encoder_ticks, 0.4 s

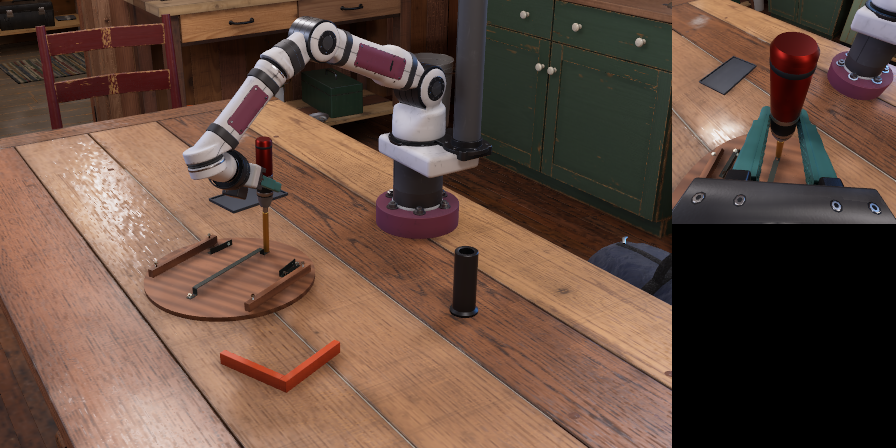R joints -13 58 71 -74 136 -69, 331 -18 909, -67 -54 -50, -60 80 -5, 30. Camera 964 1347 1509, -45 -79 -41, -86 50 -2
1900,2710,2851,1200,3598,1265,30

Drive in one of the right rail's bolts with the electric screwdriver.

1837,2741,2843,1144,3658,1356,0
